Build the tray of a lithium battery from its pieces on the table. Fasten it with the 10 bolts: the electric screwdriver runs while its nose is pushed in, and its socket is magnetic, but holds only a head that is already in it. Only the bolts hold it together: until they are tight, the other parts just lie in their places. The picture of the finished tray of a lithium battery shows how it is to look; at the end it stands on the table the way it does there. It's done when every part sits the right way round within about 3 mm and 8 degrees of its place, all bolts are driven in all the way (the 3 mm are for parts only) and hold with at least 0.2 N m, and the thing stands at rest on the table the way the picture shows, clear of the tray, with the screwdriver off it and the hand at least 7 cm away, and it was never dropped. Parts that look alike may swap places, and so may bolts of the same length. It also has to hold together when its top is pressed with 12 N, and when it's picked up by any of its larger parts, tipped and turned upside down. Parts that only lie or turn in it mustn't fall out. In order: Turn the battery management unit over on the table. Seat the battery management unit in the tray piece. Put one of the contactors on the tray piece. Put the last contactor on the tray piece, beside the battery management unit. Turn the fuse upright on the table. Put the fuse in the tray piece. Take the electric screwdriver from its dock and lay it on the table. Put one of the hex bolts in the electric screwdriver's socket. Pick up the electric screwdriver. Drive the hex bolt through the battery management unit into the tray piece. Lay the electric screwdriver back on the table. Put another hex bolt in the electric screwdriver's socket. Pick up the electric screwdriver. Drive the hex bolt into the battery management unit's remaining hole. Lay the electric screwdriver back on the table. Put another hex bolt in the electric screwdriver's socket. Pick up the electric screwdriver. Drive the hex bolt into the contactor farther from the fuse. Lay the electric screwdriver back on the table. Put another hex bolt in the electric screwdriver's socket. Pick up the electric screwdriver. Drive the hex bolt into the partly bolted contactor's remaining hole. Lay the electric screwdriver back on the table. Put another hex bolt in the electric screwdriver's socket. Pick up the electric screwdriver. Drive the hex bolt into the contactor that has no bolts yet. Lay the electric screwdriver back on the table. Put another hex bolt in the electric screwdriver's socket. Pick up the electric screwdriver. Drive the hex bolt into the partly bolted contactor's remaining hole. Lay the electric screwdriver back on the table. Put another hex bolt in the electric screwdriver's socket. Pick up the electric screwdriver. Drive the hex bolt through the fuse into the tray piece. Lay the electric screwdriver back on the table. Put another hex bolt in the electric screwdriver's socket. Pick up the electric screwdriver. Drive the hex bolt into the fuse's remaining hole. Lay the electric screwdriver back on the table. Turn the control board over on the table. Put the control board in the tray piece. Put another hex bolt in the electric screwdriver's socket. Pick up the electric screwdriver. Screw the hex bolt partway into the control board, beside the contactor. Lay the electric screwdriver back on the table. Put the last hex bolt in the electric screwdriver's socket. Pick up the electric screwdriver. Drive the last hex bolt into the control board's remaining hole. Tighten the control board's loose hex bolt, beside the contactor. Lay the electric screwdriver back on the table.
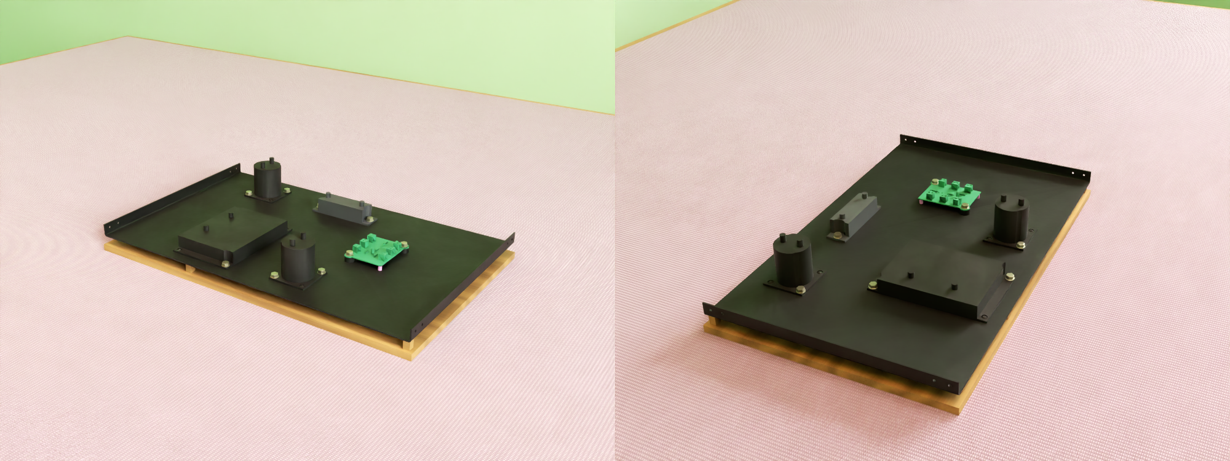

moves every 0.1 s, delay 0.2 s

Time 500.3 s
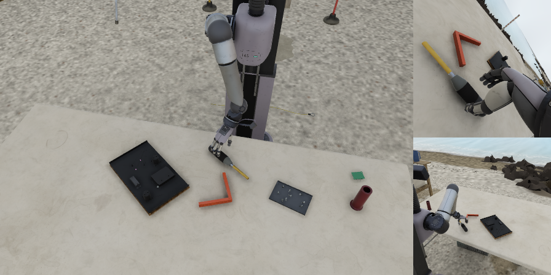C549 R516765461499600501429500429060t513503604i518576606m503575606r489576602e512654502

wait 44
B501502503
B506507511
B512514524
B517522536
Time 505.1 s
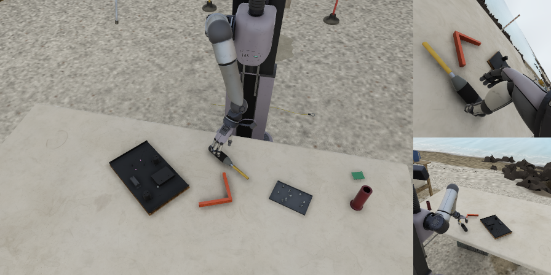C549 R517765461499600501430500429060t513503604i518576606m503575606r489576602e514654500

B522529547
B526535557
B529540565
B531544570
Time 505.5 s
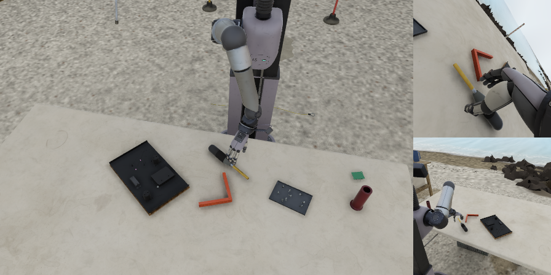C549 R540765447499600500439500421060t513503604i518576606m503575606r489576602e535654484

B533546574
B533547576
B533547575
B532545572
